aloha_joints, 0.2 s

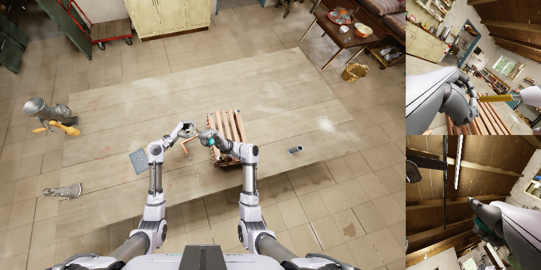R joints -3 -6 108 122 -78 -19, 353 17 402, -45 84 29, 72 15 68, 0, tips 65 97 79, 21 36 75, 5 33 70, -11 32 67, -28 44 74. L joints -2 -5 109 64 -57 10, 488 30 239, 4 -96 -26, -99 -1 -12, 0, tips 15 -40 108, 21 -52 109, 5 -44 68, -12 -41 60, -27 -39 55. Torso joints 702. Base. Head 0 69. Camera 216 0 869, 36 0 -93, 0 -100 0
[-0.039, -0.093, 1.898, 1.112, -0.991, 0.181, 0.00, 0.015, -0.040, 0.108, 0.021, -0.052, 0.109, 0.005, -0.044, 0.068, -0.012, -0.041, 0.060, -0.027, -0.039, 0.055, -0.048, -0.104, 1.885, 2.137, -1.357, -0.333, 0.00, 0.065, 0.097, 0.079, 0.021, 0.036, 0.075, 0.005, 0.033, 0.070, -0.011, 0.032, 0.067, -0.028, 0.044, 0.074, 0.702, 0.000, 0.000, 0.000, -0.001, 1.202]

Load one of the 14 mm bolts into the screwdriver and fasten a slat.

[-0.028, -0.082, 1.872, 1.129, -0.981, 0.168, 0.00, 0.016, -0.042, 0.107, 0.021, -0.049, 0.108, 0.005, -0.044, 0.068, -0.012, -0.041, 0.060, -0.027, -0.039, 0.055, -0.049, -0.103, 1.891, 2.133, -1.355, -0.330, 0.00, 0.064, 0.095, 0.080, 0.021, 0.037, 0.069, 0.005, 0.035, 0.064, -0.011, 0.034, 0.062, -0.028, 0.044, 0.071, 0.702, 0.000, 0.000, 0.000, -0.001, 1.201]
